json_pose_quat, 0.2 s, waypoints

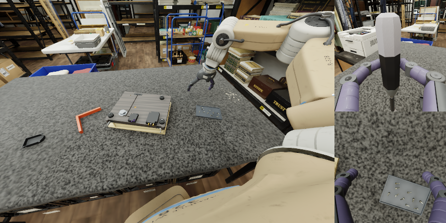R 493 -476 880, 29 -12 -95, -40 -92 -1, 112, tips 0 -64 146, 0 64 147. L 550 522 1047, 97 20 -11, 21 -98 0, 25, tips 0 21 145, 0 -21 146. Base. Head -29 46. Camera 105 -39 1255, 61 -34 -72, -49 -87 0
{"right": {"position": [0.493, -0.476, 0.880], "rotation": [0.030, 0.966, -0.202, 0.158], "gripper": 0.112, "thumb": [0.000, -0.064, 0.146], "index": [0.000, 0.064, 0.147]}, "left": {"position": [0.550, 0.522, 1.047], "rotation": [0.070, -0.740, -0.076, -0.665], "gripper": 0.025, "thumb": [0.000, 0.021, 0.145], "index": [0.000, -0.021, 0.146]}, "base": [0.000, 0.000, 0.000], "head": [-0.513, 0.796]}

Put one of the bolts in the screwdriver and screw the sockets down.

{"right": {"position": [0.481, -0.482, 0.871], "rotation": [-0.016, 0.867, -0.479, 0.137], "gripper": 0.086, "thumb": [0.000, -0.054, 0.146], "index": [0.000, 0.047, 0.146]}, "left": {"position": [0.550, 0.522, 1.048], "rotation": [0.069, -0.741, -0.077, -0.664], "gripper": 0.011, "thumb": [0.000, -0.008, 0.130], "index": [0.000, 0.023, 0.120]}}
